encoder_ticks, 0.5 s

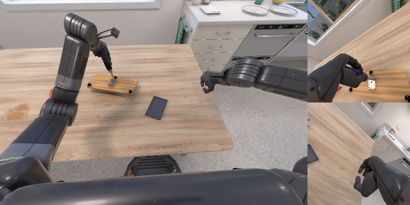R joints 110 73 -112 128 55 -62 65, 441 -286 143, 0 0 -100, 100 0 0, 2, tips 18 34 107, 18 60 108, 7 43 74, -10 40 66, -21 39 60. L joints 62 21 -27 91 22 -103 34, 605 212 203, -1 0 -100, -98 -20 1, 9, tips 28 -35 122, 23 -57 124, 6 -62 125, -11 -43 56, -22 -42 51. Torso joints 246. Base. Head -3 53. Camera 106 -6 561, 53 -3 -84, -6 -100 0
3297,2880,772,3505,2676,1344,2788,2,18,34,107,18,60,108,7,43,74,-10,40,66,-21,39,60,2749,2290,1737,3088,2301,872,2440,9,28,-35,122,23,-57,124,6,-62,125,-11,-43,56,-22,-42,51,246,0,0,2048,2010,2649

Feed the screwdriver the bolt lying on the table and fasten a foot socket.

3297,2880,772,3505,2676,1345,2788,3,18,34,106,18,61,108,7,43,73,-10,40,66,-21,39,60,2750,2290,1732,3082,2300,865,2436,14,28,-32,122,23,-59,125,6,-65,125,-10,-43,56,-21,-41,51,246,0,0,2048,2009,2649
